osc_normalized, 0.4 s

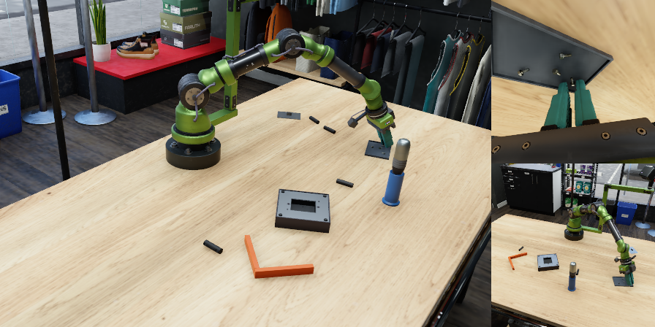R 428 493 20, 26 39 -88, -83 55 0, 12. Camera 931 -1023 732, -51 72 -48, 80 60 5

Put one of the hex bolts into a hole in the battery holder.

[0.000, 0.001, -0.006, 0.000, 0.000, 0.000, 1.00]
